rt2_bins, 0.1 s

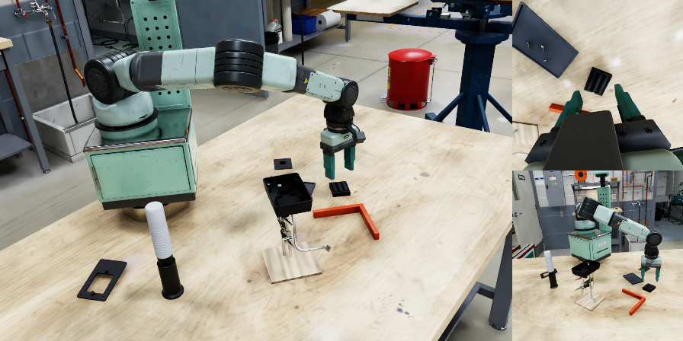R 40 517 69, 0 0 -100, -53 85 0, 61. Camera 1174 269 727, -87 2 -49, 7 99 -9

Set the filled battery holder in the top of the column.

0 128 128 128 128 128 109 88
